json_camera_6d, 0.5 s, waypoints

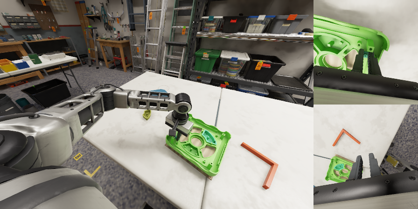R 434 107 169, 0 79 62, 0 62 -79, 17. L 96 159 515, 1 78 62, -76 -40 51, 12. Base. Head 30 38. Camera 484, 0 -79 -61
{"right": {"position": [0.434, 0.107, 0.169], "rotation": [1.000, -0.001, 0.001, 0.001, 0.619, -0.786], "gripper": 0.017}, "left": {"position": [0.096, 0.159, 0.515], "rotation": [-0.650, 0.478, -0.591, -0.760, -0.400, 0.513], "gripper": 0.012}, "base": [0.000, 0.000, 0.000], "head": [0.524, 0.662]}

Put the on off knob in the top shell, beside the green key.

{"right": {"position": [0.434, 0.107, 0.168], "rotation": [1.000, -0.003, 0.010, 0.010, 0.618, -0.786], "gripper": 0.017}, "left": {"position": [0.096, 0.159, 0.515], "rotation": [-0.651, 0.479, -0.589, -0.759, -0.410, 0.506], "gripper": 0.027}, "base": [0.000, 0.000, 0.000], "head": [0.523, 0.662]}
